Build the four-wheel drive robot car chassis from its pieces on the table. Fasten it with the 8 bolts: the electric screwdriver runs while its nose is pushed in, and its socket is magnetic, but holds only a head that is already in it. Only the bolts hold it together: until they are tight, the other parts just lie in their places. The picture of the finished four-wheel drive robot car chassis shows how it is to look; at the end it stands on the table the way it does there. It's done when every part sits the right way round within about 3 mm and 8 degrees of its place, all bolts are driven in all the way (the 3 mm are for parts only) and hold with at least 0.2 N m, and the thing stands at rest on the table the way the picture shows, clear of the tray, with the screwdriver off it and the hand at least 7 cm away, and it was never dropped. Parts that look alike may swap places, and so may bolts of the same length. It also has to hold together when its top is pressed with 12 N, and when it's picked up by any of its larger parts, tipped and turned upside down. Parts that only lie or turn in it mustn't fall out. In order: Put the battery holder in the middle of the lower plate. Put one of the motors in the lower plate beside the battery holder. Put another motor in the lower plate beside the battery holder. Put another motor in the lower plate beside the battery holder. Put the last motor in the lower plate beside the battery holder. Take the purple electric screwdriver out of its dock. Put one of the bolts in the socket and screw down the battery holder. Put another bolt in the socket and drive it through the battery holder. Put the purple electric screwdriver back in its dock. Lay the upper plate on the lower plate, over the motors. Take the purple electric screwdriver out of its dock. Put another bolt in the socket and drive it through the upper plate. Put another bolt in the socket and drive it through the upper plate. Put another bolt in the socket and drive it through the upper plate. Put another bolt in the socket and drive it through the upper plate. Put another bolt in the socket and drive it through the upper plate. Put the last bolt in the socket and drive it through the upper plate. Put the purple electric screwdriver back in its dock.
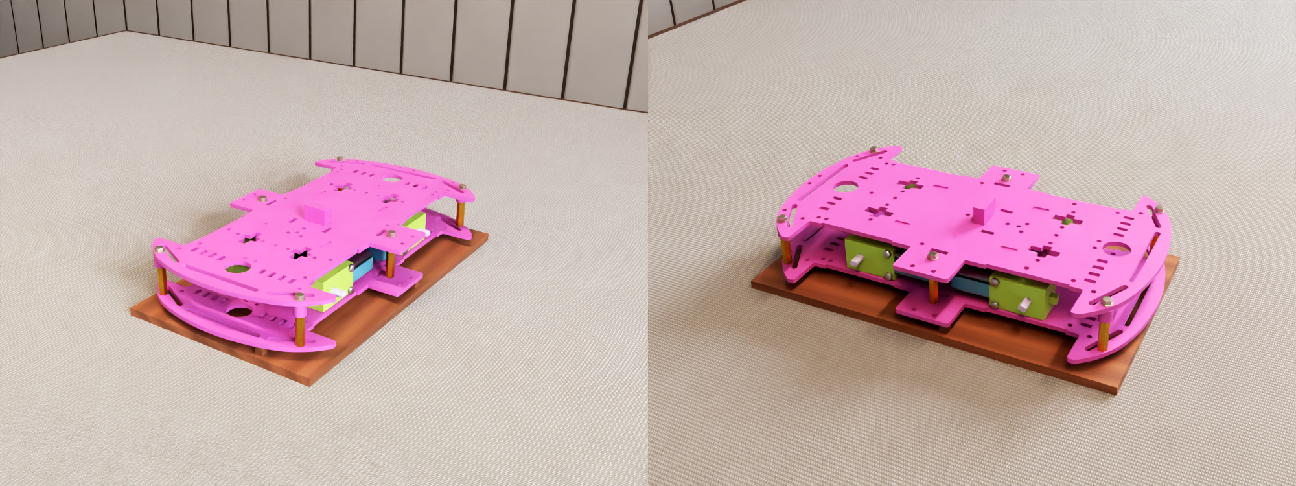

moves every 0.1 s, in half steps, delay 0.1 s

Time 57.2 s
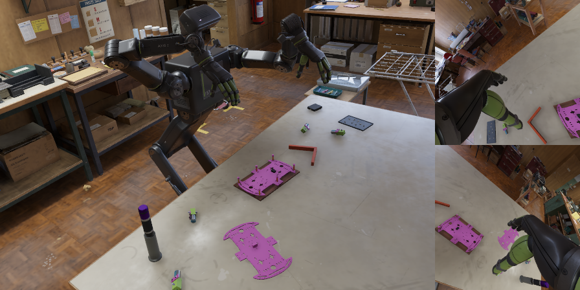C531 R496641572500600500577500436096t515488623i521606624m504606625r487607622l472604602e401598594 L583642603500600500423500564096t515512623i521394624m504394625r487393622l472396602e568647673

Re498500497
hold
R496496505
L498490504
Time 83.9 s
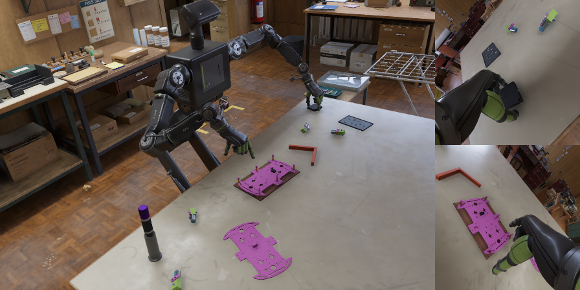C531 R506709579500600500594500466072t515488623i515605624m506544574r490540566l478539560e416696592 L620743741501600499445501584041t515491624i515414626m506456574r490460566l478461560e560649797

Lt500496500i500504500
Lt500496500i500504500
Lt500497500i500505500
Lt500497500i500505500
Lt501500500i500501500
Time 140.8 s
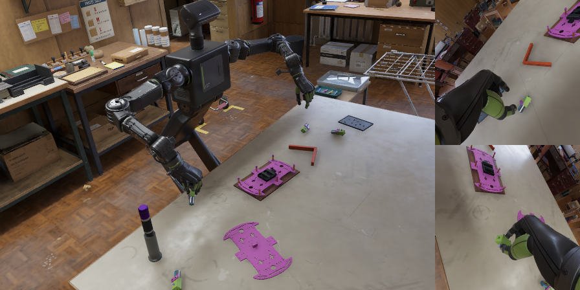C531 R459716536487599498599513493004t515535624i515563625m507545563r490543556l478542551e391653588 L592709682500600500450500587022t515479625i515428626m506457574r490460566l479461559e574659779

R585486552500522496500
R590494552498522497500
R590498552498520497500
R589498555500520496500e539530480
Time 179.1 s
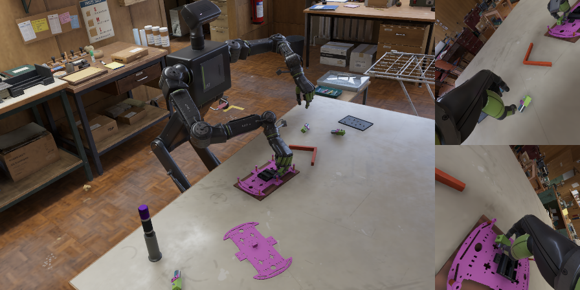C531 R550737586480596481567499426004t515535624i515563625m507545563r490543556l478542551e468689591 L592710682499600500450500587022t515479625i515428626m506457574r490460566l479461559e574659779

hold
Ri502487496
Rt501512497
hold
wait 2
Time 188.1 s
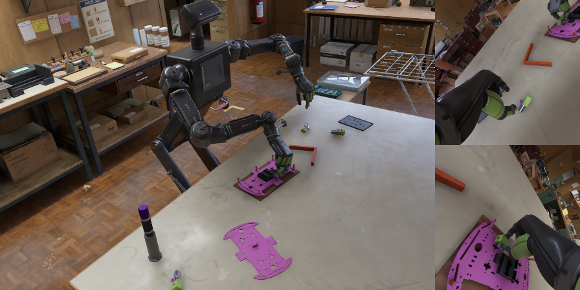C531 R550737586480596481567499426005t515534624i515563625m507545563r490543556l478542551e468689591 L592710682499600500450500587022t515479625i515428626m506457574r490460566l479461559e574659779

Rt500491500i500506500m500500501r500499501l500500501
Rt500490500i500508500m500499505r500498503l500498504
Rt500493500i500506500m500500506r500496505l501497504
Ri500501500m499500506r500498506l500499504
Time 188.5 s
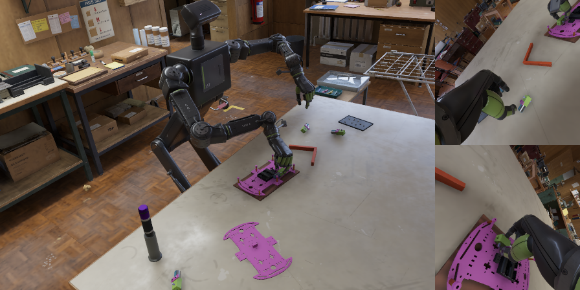C531 R550737586480596481567499426013t515528625i515568626m507544563r490543556l478542551e468689591 L592709682499600500450500587022t515479625i515428626m506457574r490460566l479461559e574659779

Rm499500506l500500502
Rm500499505l500500502
Rr500500502
R499498498m500500502r500500502l500500502
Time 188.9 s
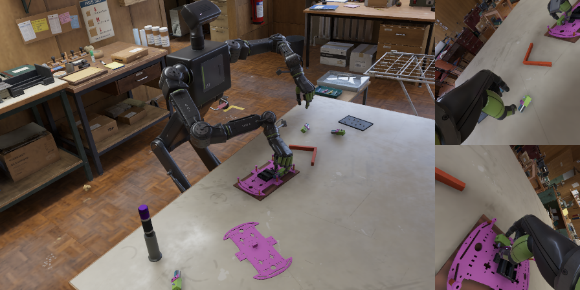C531 R550737586480596481567499426019t515523624i515571626m506543572r490540563l478540556e468689591 L592709682499600500450500587022t515479625i515428626m506457574r490460566l479461559e574659779

R501496497r500500502l500500502
R499488498r500500502
R497476502t501502500i500498500l501499502
R493462507t501507499i501493499m500500499r500501500l501500501
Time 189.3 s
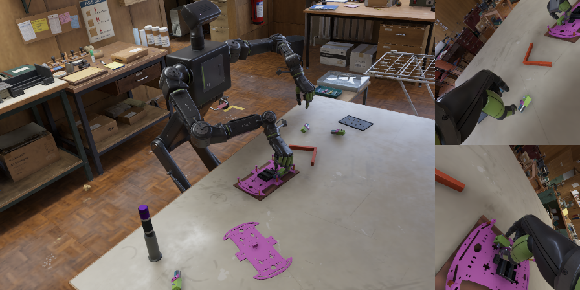C531 R550736585480596481567499426019t515523624i515571626m506543574r490540565l478540558e468689591 L592710682499600500450500587022t515479625i515428626m506457574r490460566l479461559e574659779

R484458515t501510498i501490498m500500497r500500497l501500498
R464472530t501513497i501487497
R449490539t500507499i500494499m500500497r500500497
R449502542t500507498i500494498m500500497r500500497l501500498e475508494
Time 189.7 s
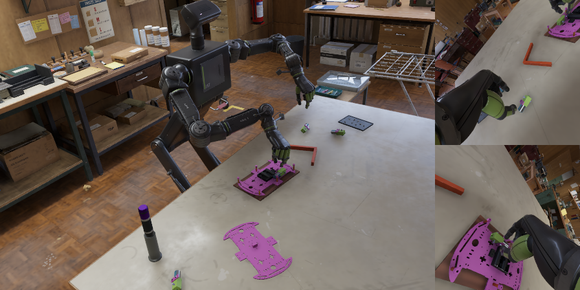C531 R546729589480596481567499426005t516533623i516561624m506543571r490540563l479539557e467687589 L592710682499600500450500587022t515479625i515428626m506457574r490460566l479461559e574659779

R456508535t500501500i500499500m500500497l501501498
R472518520t500505499i500495499m500500497r500500497l500501498
R485528507i500496499m500500497r500500497l500500498
R493532500t501505499i501495499m500500497l500500498
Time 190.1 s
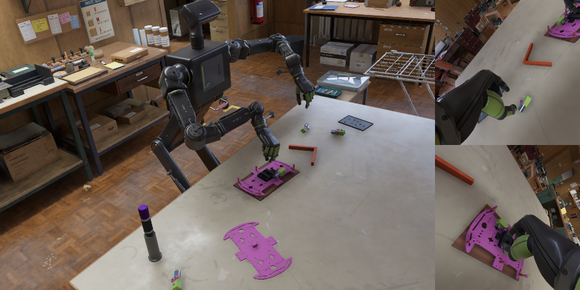C531 R538731597480596481567499426000t516538622i516557623m506543568r490540560l479540555e462690589 L592709682499600500450500587022t515479625i515428626m506457574r490460566l479461559e574659779

R497530499t500504499i500496499m500500497r500501497l500500498
R497524499m500501498l500501498
R498516501t500504499i500496499m500501498
Rr500501499l500501499
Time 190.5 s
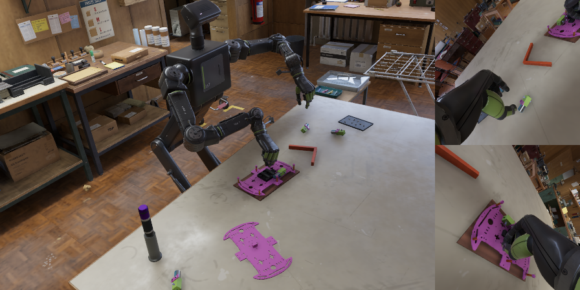C531 R537738597480596481567499426000t516541622i517553622m506543564r490541557l479540552e461693590 L592710682499600500450500587022t515479625i515428626m506457574r490460566l479461559e574659779

Ri501496499m500501499r500501499l500501499
R497498499t501505499r499502499
Ri501496499
Rt500505499i500495499
Rt500505498
Rt500506498i501494498
Ri501493498
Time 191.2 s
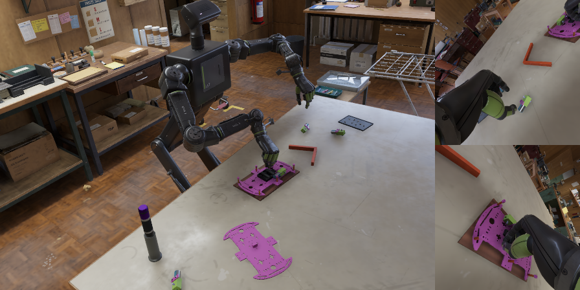C531 R537739597480596481567499426000t516542622i517552624m507545563r490543556l478542551e460693590 L592709682499600500450500587022t515479625i515428626m506457574r490460566l479461559e574659779

Rt501507498
hold
Ri501493497
Rt500508498
hold
Rt501508497
Rt501508497i501492497
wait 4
Ri501492497
hold
hold
Rt500496502i500503502m500499508r500498507l501498506
hold
hold
Rm500500506
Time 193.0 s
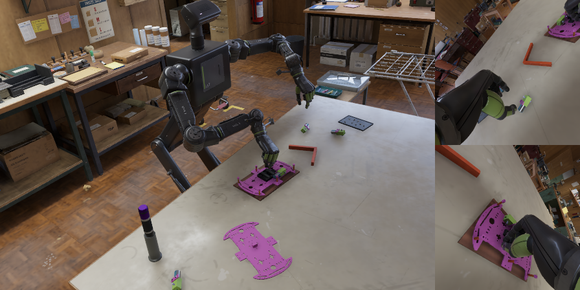C531 R537739597480596481567499426000t515539624i517555626m507544569r490541561l479540555e460693590 L592709682499600500450500587022t515479625i515428626m506457574r490460566l479461559e574659779

Rr500500502l500500502
hold
Rr500500502
Rr500500502l500500501
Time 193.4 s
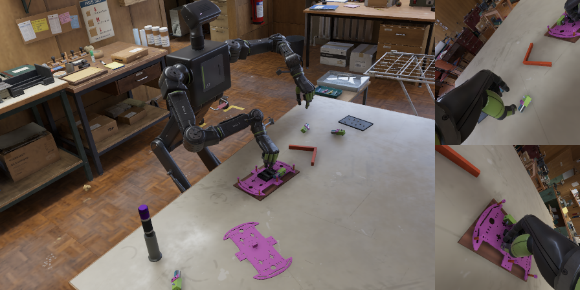C531 R537739597480596481567499426000t515538625i517556626m507544575r490541565l479540558e460693590 L592709682499600500450500587022t515479625i515428626m506457574r490460566l479461559e574659779

hold
Rr500499501
Rl500499501
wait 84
R494498499
R493500497
R493500497
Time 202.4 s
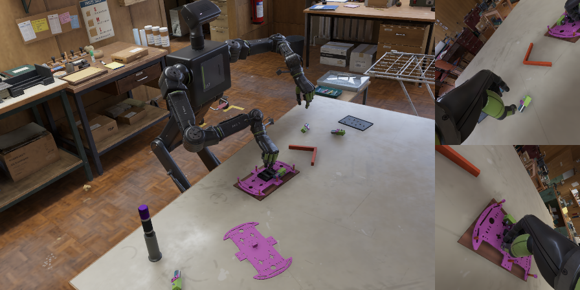C531 R537739597480596481567499426000t515538625i517556626m507544575r490540566l478539560e460693590 L592710682499600500450500587022t515479625i515428626m506457574r490460566l479461559e574659779

R495498496
R496498498
R496498498
hold
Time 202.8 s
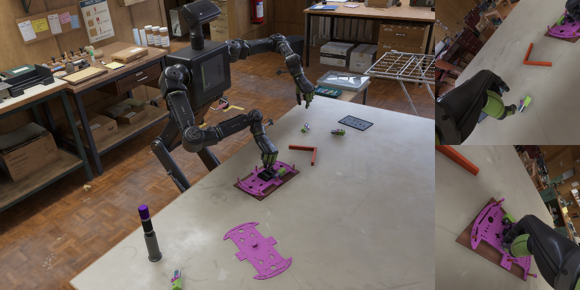C531 R536739596480596481567499426000t515538625i517556626m507544575r490540566l478539560e459693590 L592709682499600500450500587022t515479625i515428626m506457574r490460566l479461559e574659779

R494500499
hold
hold
R497498499
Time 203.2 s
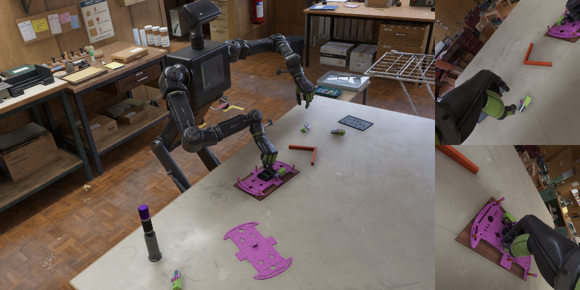C531 R536739596480596481567499426000t515538625i517556626m507544575r490540566l478539560e459693590 L592710682499600500450500587022t515479625i515428626m506457574r490460566l479461559e574659779

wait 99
R500492500 L498504501500494500500
R502482503 L499512503502488499500
R508466509 L504522507501478497500
R512450516t500498500i499502500 L510532508502466496500
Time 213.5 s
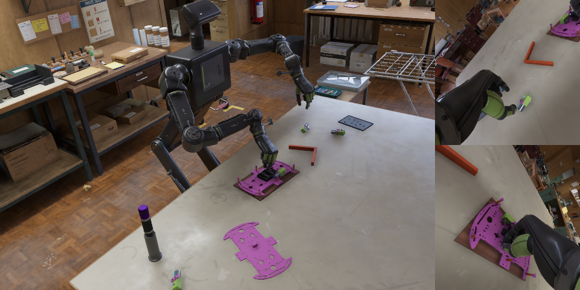C531 R536738596480596481567499426000t515538625i517556626m507544575r490540566l478539560e459693590 L592710682499600500447500585022t515479625i515428626m506457574r490460566l479461559e574659779

R511436514503494498500e520474490 L512544511502456496500
R502430503507488496500t500497500i499503500 L513552513502450496500
R472438482510480494500t500495500i499505500 L510550512504456495500
R441450464513472491500t500497500i500503500 L507546507502468496500
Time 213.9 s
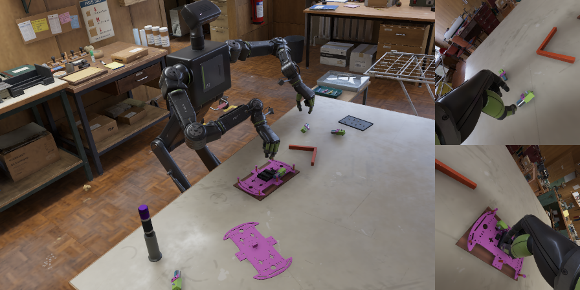C531 R539725598482597482570500429000t515536625i516557626m507544575r490540566l478539560e462688588 L596721685501600502423500564022t515479625i515428626m506457574r490460566l479461559e575664776

R424462451515470490500t500493500i499507500 L503548505502484499500
R420468449515470490500t500497500i500503500 L503550505502494499500e501514490
R418470450513472491500t500492500i499508500 L504544502
R419470452513472491500t500498500i500502500 L504530502
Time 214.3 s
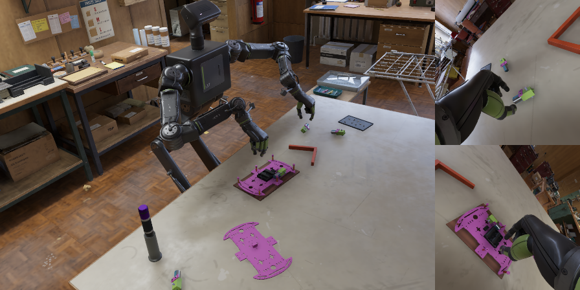C531 R525716589492599490584501446008t515530625i515563626m507544575r490540566l478539560e437681579 L597732686502600504414500551022t515479625i515428626m506457574r490460566l479461559e575669773

R429472460512476492500t500493500i500508500 L499516503
R441474467510480494500t500498500i500502500
R459482476510486496500t500495500i500506500
R473490484506492498500
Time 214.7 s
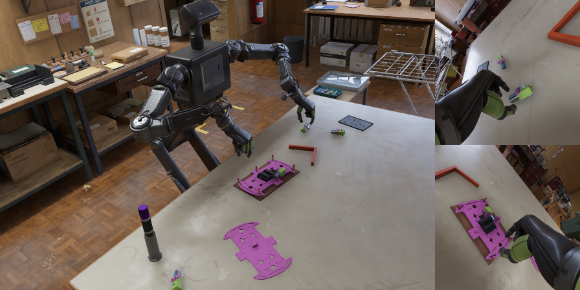C531 R509710581499600497593500462017t515525625i515569626m507544575r490540566l478539560e411669580 L598736687503600504414500551022t515479625i515428626m506457574r490460566l479461559e575670773

R488494493
hold
R498498501
hold
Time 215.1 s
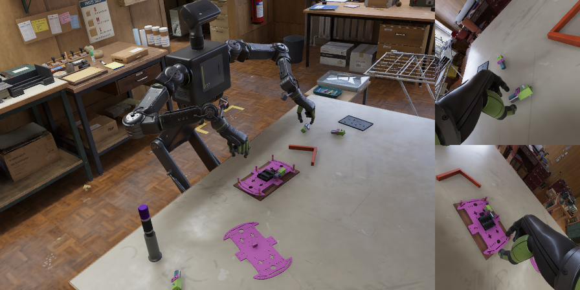C531 R506709579500600500594500466021t515522625i515572626m507544575r490540566l478539560e407666581 L598736687503600504414500551022t515479625i515428626m506457574r490460566l479461559e575670772

hold
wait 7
L498502501
L497512499
L499520498
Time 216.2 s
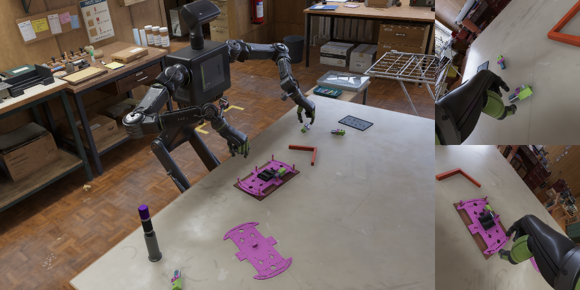C531 R506709579500600500594500466021t515522625i515573626m507544575r490540566l478539560e407666581 L598737686503600504414500551022t515479625i515428626m506457574r490460566l479461559e575670772

L500520500498502501500
L500514500
hold
hold
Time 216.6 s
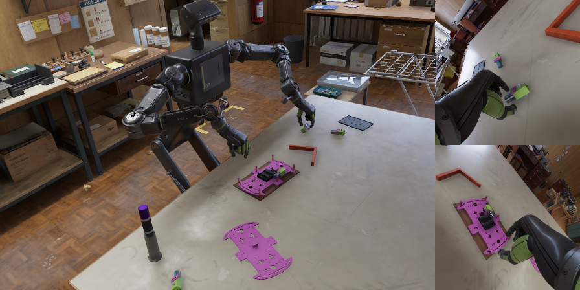C531 R506709579500600500594500466021t515522625i515573626m507544575r490540566l478539560e407666581 L598741686502600503414500552022t515479625i515428626m506457574r490460566l479461559e575672772

Lt500494500i500505500
hold
Lt500494500i500506500
Lt500495500i500506500
Lt500495500i500506500
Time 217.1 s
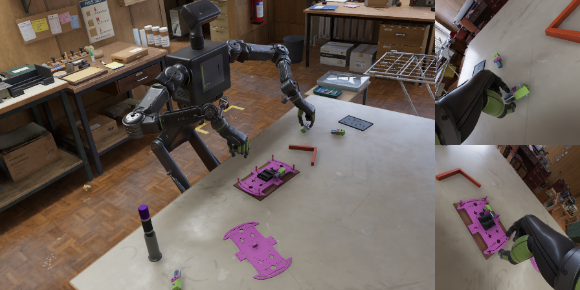C531 R506709579500600500594500466021t515522625i515573626m507544575r490540566l478539560e407666581 L598741686502600503414500552014t515473625i515433626m506457574r490460566l479461559e575672772

Lt500495500i500506500
Lt500495500i501506500
Lt500498499i500503499
Lt501493498i501508498m500500499r500499499l500500499
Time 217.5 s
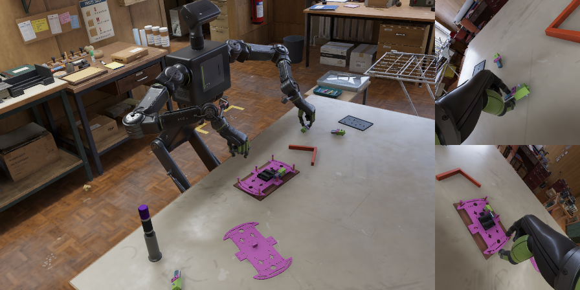C531 R506709579500600500594500466021t515522625i515573626m507544575r490540566l478539560e407666581 L598741686502600503414500552008t515470625i515437626m506457574r490460566l479461559e575672772

Lt501488496i502512496m500500497r500500497l500500497
Lt501486496i502513496
Lt501485496i502514495m500500497r500500497l501500497
Lt501486496m500500497r500500497l501499498
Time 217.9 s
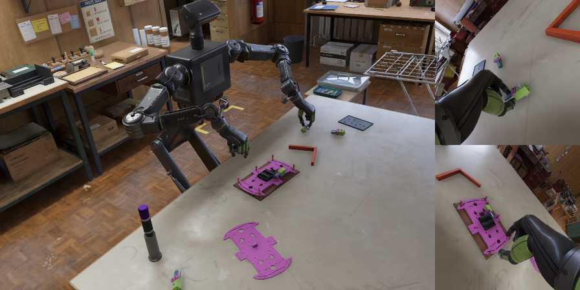C531 R506709579500600500594500466021t515522625i515573626m507544575r490540566l478539560e407666581 L598741686502600503414500552006t515469624i515439626m506456572r490460563l479461557e575672772

L498492501m500500497l501499498
L497486502m500500497r500500497l500500498
L498478504m500500497l500500498
L499472503m500500497r500499497l500500498
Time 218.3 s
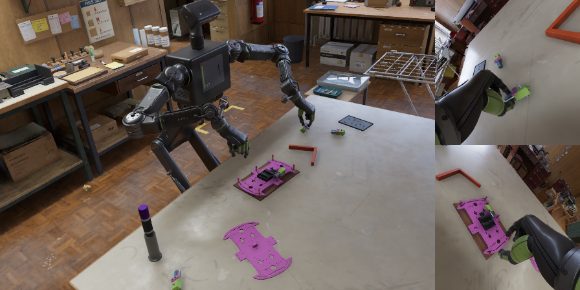C531 R506709579500600500594500466021t515522625i515573626m507544575r490540566l478539560e407666581 L598740686502600503414500552006t515468624i515440626m506456569r490460560l479460554e575672772

L498474501m500500497l500499498
L498480501t502486496m500500497
L498488501m500500497r499499498l500499499
Lm500499498l500499499
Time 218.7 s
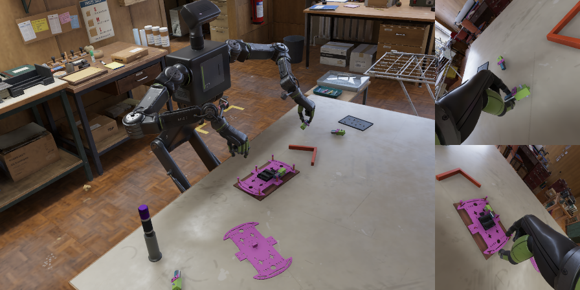C531 R506709579500600500594500466021t515522625i515573626m507544575r490540566l478539560e407666581 L598735686502600503414500552006t515469624i515440626m507456565r491459558l479459552e575670773

L498496501m500499498r499499499
Lr500498499l500499499
hold
hold
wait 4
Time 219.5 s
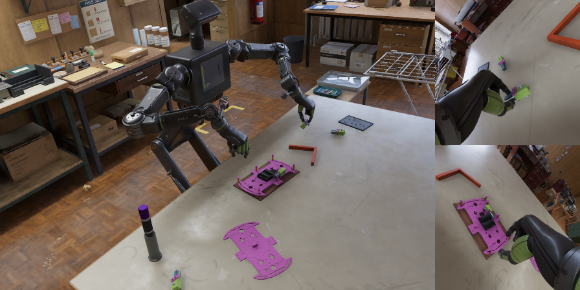C531 R506709579500600500594500466021t515522625i515573626m507544575r490540566l478539560e407666581 L598735686502600503414500552006t515469624i515440626m507455562r490457556l478458551e575670773

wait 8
Li502513496
hold
hold
hold
hold
hold
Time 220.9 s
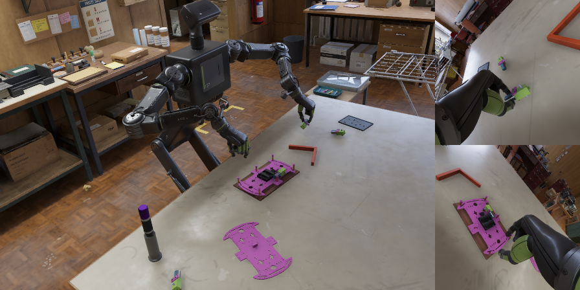C531 R506709579500600500594500466021t515522625i515573626m507544575r490540566l478539560e407666581 L598735686502600503414500552006t515468624i515439626m507455562r490457556l478458551e575670773

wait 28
L498494501499500498500
L498488501500504496500
R499498503502500499500 L496476500497508492500
R506498506506500501500 L493462497493514485500
R514498510512502504500 L486452490490520478500
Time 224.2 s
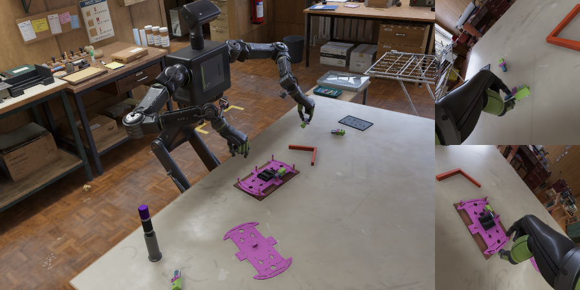C531 R506709579500600500594500466021t515522625i515573626m507544575r490540566l478539560e407666581 L598732686505600502416503554006t515468624i515439626m507455562r490457556l478458551e575669774

R526498514520506506500 L477448479490524473500
R538498519530508510500i500499500 L467454467488528470500
R551498524539510513500e576522485 L457466454488530467500e504510491
R559500529545510514500 L447476446488530467500
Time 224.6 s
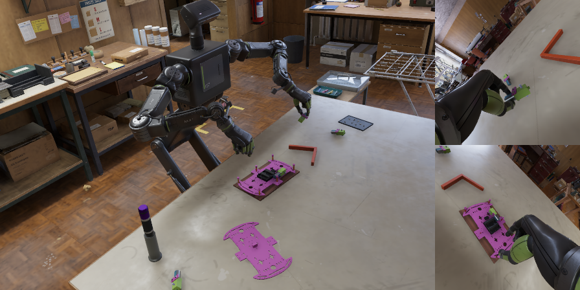C531 R512709582496599516592510463021t515522625i515572626m507544575r490540566l478539560e415670579 L594722681525597492430524567006t515468624i515439626m507455562r490457556l478458551e573667777

R563502531547512515500 L441482440487530468500
R563502536548512517500 L437486438487530468500t502486496
R561500537548512517500 L440486439487530468500
R561502537547512515500 L441484440486530466500e504538462
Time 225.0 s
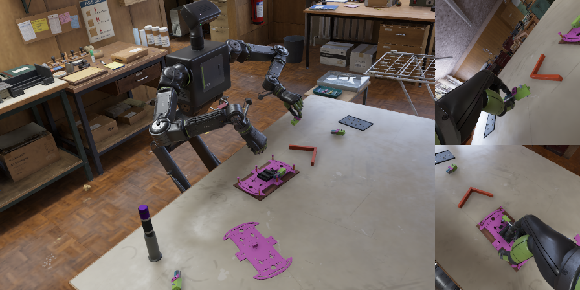C531 R524709589488588547587531463021t515522625i515572626m507544575r490540566l478539560e435675577 L584718669542588478452542577006t515468624i515439626m507455562r490457556l478458551e575675771

R561504537547512515500 L444484441486530466500
R563506536550512515500t500501500 L441484438487530468500
R564506537550512515500 L441484438487530468500
R555508538545512514500 L442484439487530468500e500528455
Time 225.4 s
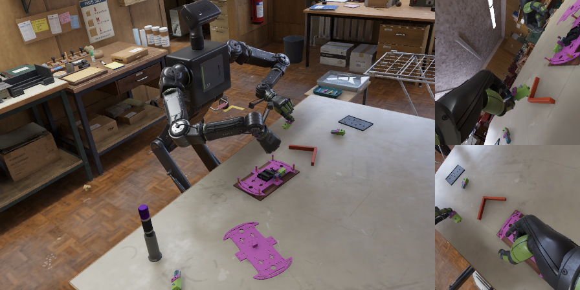C531 R539709599484558580578557474021t515522625i515572626m507544575r490540566l478539560e453680581 L570714653556570456486560579006t515468624i515439626m507455562r490457556l478458551e575683762

R541506538539512513500 L444486441487532468500
R525506539530508510500 L448488445488530470500
R514508544517504504500 L457490454490524473500
R505512549 L467490464492518479500
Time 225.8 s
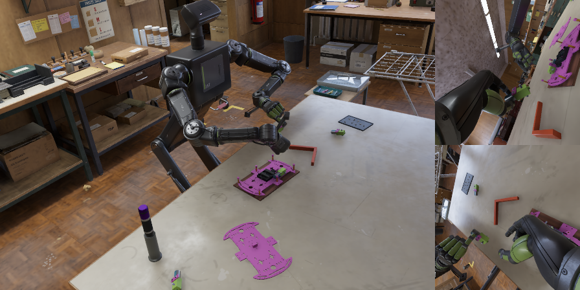C531 R549710607487532594571569486020t515523625i515572626m507544575r490540566l478539560e464684587 L560711641558554439516566573006t515468624i515439626m507455562r490457556l478458551e574689752

R499512550 L478494476494512487500e502504477
R495512544 L486496485496508493500
R494506532 L493496493
R494502520e494500499
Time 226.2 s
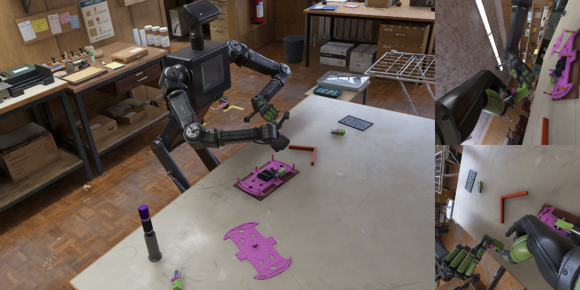C531 R550713618487528595570571489020t515523625i515572626m507544575r490540566l478539560e463689589 L553709633557542429534567566006t515468624i515439626m507455562r490457556l478458551e574691747

R496500509 L500498500
hold
hold
hold
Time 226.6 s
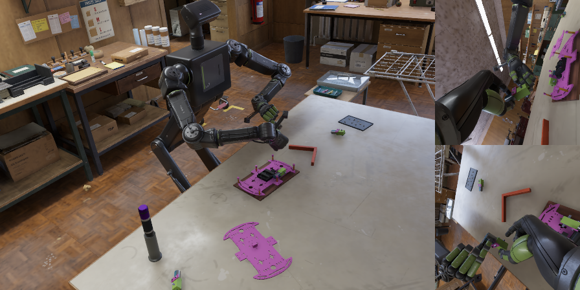C531 R550714621487528595570570489020t515523625i515572626m507544575r490540566l478539560e462689588 L553709632557541429534567566006t515468624i515439626m507455562r490457556l478458551e574691747

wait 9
R499498503
R499500506501502502500
R496500512502502503500
R495502518
R494504520
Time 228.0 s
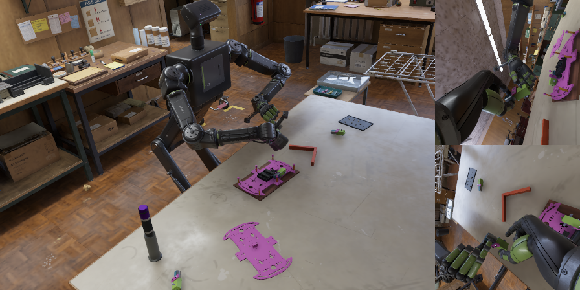C531 R550714621488527596569571489020t515523625i515572626m507544575r490540566l478539560e462689589 L553709632557541429534567566006t515468624i515439626m507455562r490457556l478458551e574691747

R495502518
R496500512
hold
hold
